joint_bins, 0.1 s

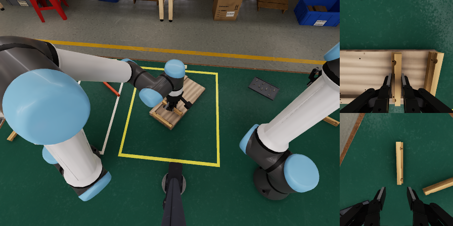R joints -43 15 114 129 90 11, 531 -670 87, 0 1 -100, -81 -59 0, 46. L joints 36 13 123 136 91 -86, 361 38 54, 1 1 -100, -84 54 -1, 18. Camera -96 7 845, 47 5 -88, 11 -99 0

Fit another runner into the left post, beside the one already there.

128 128 128 128 128 128 137 128 129 129 129 128 128 29
